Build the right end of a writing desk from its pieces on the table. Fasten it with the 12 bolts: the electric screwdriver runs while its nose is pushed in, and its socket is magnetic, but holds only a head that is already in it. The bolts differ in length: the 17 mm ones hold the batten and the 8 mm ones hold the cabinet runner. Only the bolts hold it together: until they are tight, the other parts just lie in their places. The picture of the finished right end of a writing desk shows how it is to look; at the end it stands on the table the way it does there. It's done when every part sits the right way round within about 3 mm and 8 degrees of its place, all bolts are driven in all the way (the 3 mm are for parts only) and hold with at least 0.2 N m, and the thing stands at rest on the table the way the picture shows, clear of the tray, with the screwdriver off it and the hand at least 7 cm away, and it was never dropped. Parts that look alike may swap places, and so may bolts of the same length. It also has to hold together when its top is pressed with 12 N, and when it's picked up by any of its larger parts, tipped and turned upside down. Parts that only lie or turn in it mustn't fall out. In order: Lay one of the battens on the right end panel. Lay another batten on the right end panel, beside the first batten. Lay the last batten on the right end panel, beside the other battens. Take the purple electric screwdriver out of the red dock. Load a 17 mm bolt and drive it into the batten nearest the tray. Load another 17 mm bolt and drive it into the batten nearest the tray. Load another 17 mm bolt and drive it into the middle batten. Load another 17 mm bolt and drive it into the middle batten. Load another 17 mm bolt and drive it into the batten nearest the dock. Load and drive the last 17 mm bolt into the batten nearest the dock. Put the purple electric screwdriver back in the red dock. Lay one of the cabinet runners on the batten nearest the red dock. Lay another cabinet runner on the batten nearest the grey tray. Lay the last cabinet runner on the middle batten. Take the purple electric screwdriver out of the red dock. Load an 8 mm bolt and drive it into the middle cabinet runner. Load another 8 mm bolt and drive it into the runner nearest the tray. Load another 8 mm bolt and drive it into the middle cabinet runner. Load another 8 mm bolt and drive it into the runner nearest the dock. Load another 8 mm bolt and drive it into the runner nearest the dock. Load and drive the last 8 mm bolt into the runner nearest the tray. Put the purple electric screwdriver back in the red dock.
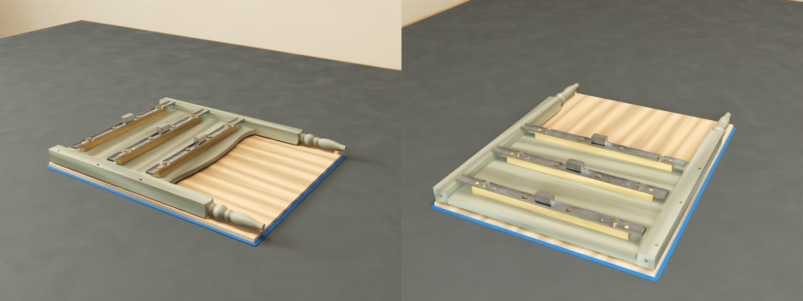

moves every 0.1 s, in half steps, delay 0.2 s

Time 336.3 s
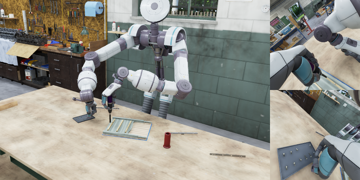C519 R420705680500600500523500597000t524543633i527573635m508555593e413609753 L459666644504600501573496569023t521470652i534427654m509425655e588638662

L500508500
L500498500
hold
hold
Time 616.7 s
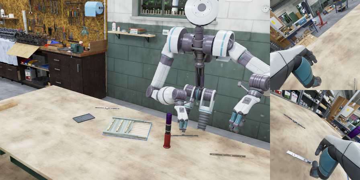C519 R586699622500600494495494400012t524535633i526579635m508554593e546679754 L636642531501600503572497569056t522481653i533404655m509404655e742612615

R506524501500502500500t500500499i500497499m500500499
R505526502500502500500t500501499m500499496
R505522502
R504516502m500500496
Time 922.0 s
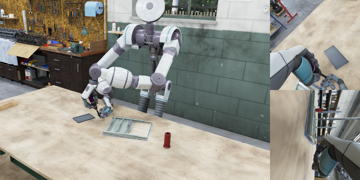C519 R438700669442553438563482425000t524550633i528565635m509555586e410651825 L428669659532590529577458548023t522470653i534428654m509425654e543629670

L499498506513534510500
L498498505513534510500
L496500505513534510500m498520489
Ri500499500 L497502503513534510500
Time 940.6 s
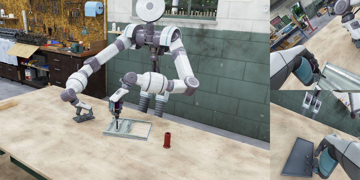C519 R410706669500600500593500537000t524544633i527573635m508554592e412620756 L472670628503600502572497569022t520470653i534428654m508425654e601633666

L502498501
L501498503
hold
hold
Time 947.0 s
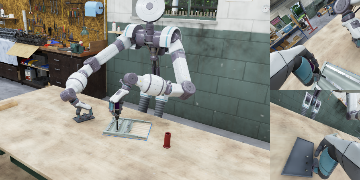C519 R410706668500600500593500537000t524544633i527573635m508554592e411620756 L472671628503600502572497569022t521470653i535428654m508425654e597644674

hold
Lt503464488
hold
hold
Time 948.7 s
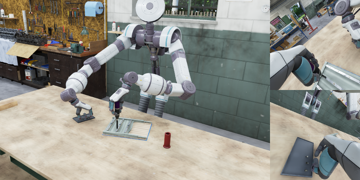C519 R410706668500600500593500537000t524544633i527573635m508554592e411620756 L472669628503600502572497569022t521470653i535429654m508425654e597644673

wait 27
Li496516493
hold
hold
Lm500518491
hold
hold
R499500502 Li496516494m498518491
R493500510500502500500
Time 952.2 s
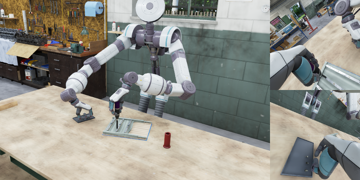C519 R410706669500600500593500537000t524544633i527573635m508554592e411620756 L472669628503600502572497569023t520470653i535429654m509425654e597644674

R486502520
R480504530500504500500
R478506534500506500500
R482510529
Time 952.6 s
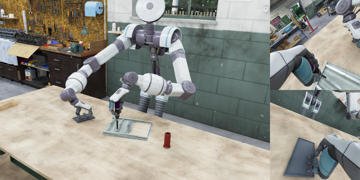C519 R408706671500600500593500537000t524544633i527573635m508554592e410620758 L472669628503600502572497569023t520470653i534429654m508425654e597644673

R491512516500502500500
R498512505
R500508500
hold
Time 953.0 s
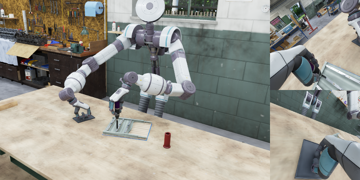C519 R405708676500600500594500534000t524544633i527573635m508554592e407622764 L472669628503600502572497569023t520470653i534429654m508425654e597644674

R500500500
hold
hold
Lt504464488
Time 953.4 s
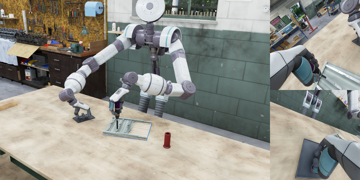C519 R405709676500600500594500534000t524544633i527573635m508554592e407622764 L472669628503600502572497569023t520470653i534429654m508425654e597644673

hold
R502502501
hold
R502502501
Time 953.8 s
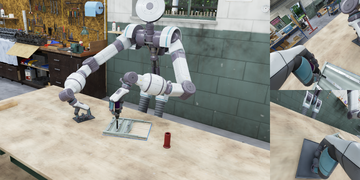C519 R405709676500600500594500534000t524544633i527573635m508554592e407622764 L472669628503600502572497569023t520470653i534429654m508425654e597644674

Rt500504501i500498501
Rt500506501i500496501
Rt500505500
Rt500505499i501495500
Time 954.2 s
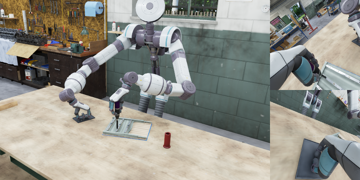C519 R405710676500600500594500534000t524546633i527571635m508554592e407623764 L472669628503600502572497569023t520470653i534429654m508425654e597644674

Rt500500499i500499500
Rt500502499i500498499m500500499
Rt501504498i501496498m501500496
Rt501505498
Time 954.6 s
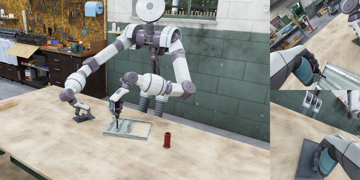C519 R405710676500600500594500534000t524549633i528568635m508554592e407623764 L472669628503600502572497569023t520470653i534429654m508425654e597644674

Rt500503499m500500496
Rt500502499i500498499m500500496
Rm500500496
hold
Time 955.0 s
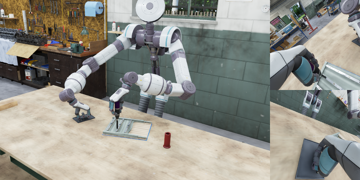C519 R405710676500600500594500534000t524551633i528567635m509554588e407623764 L472669628503600502572497569023t520470653i534429654m508425654e597644674

R500498500 Lt505464488
R500496500
R500490500m500500501
R500488500
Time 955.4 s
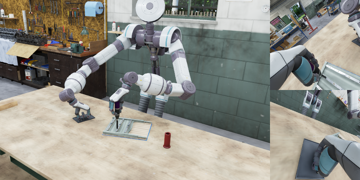C519 R405709676500600500594500534000t524551633i528567635m509554585e407623764 L472669628503600502572497569023t520470653i534429654m508425654e597644674

R500490500m500500502
hold
hold
hold
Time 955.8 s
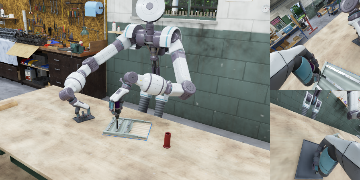C519 R405708676500600500594500534000t524551633i528567635m509554586e406622765 L472669628503600502572497569023t521470653i534429654m508425654e597644674

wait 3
R500494500 L499496502
R503488499498502499500 L499492502m499519491
R509482500492508499500 L494482504
R515480500485512500500 L488472508503500499500
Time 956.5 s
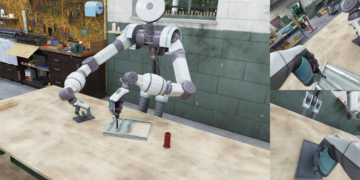C519 R405706676500600500594500533000t524551633i528567635m509554586e406622765 L472669628503600502572497569023t521470653i534429654m508425654e597644673

R521482503474520499500 L470464517504500495500m500518491
R527488503468526499500 L454462525508500493500
R530494502464530497500 L435470537512500488500t503463488
R533496500461534498500 L423476544514500484500
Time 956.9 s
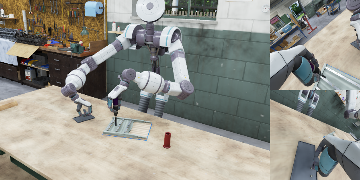C519 R409703675499599487597504522000t524551633i528567635m509554586e401624775 L468663630504600504572494569022t521470653i534429654m508426654e593643672

R536498499462538501500e485528610 L415480547514500484500
R540498498464540501500 L413484546516500485500
R544498496468542503500 L412486548516500483500
R546500496468544503500 L412490548516500483500
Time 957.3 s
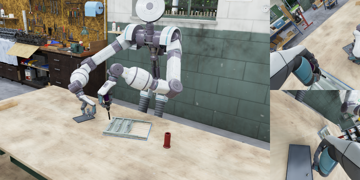C519 R416702673490592461599508491000t524551633i528567635m509554586e396631802 L450659641516597516570477567023t521470653i534429654m509425654e566639670

R545500494465542504500 L413492546516500485500e393466509
R544502496465540504500 L419498543513500486500e414450496
R542500495465538504500 L436508535509500489500e439448490
R542498495463536503500 L452514524507500494500e460458491
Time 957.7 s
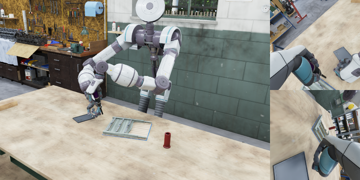C519 R425702672472581448591505460000t524551632i528566635m509554586e399637817 L432658651527592528567461563022t521470653i534429654m509425654e543631671

R544500496463534503500t501502499 L471518515505498498500
R542502495465534504500e610608552 L485518509
R538500493467534505500e630610543 L494512504
R534500493469532506500
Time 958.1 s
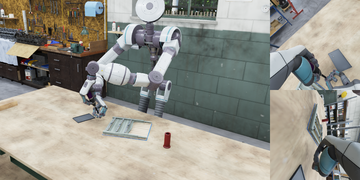C519 R432701670457567439578494438000t524551632i528566634m509554586e414654828 L425662655531590532565456562022t521470653i534429654m509425654e536626670

R528502497473528506500 L500500500
R520504500482522505500
R511502500489514504500
hold
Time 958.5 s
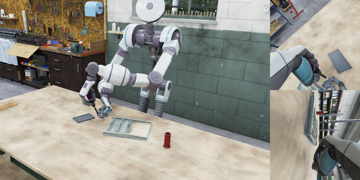C519 R438701669444555438566483426000t525551632i528566634m509554586e441673834 L424663656530590532565457562022t521470653i534429654m509425654e536626671

hold
hold
R502502501499500502500
hold
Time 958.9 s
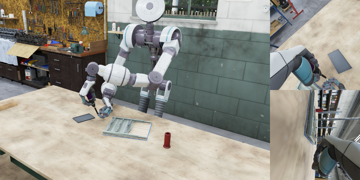C519 R438701669442553438564482425000t525551632i528566634m509554586e446675834 L424663656530590532565457562022t521470653i534429654m509425654e536626671

hold
hold
hold
hold
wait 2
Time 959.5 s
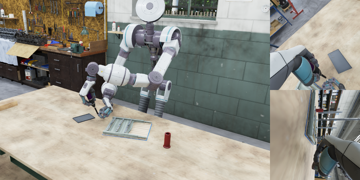C519 R438701669442553438564483425000t525551632i528566634m509554586e446675834 L424663656530590532565457562022t521470653i534429654m509425654e536626671

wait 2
L505502504
L507508508
L513516510m499519490
L514518513i496515493e516510498
L512518512
L508512506
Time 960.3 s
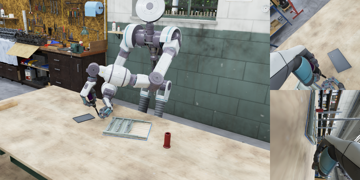C519 R438701669442553438564483425000t525551632i528566634m509554586e446675834 L426665657530590531565457562023t521470653i534429654m509425654e539629671

R500498500 L505510502t504464488i497516494
L503506503
L503504503
L502502501
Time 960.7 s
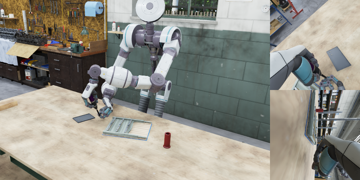C519 R438701669442553438564483425000t525551632i528566634m509554586e446675834 L428669659530590531565457562023t521470653i534428654m509425654e541630671

Li496515494
hold
hold
hold
